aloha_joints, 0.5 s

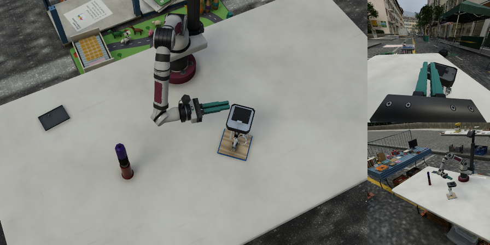R joints 34 47 104 31 121 -11, 392 12 234, 25 97 -3, 97 -25 -5, 6. Camera 1059 -482 1519, -45 22 -87, 45 90 -1
[0.592, 0.819, 1.822, 0.535, 2.110, -0.197, 0.08]

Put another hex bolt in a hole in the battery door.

[0.528, 0.886, 1.764, 0.618, 2.063, -0.170, 0.00]
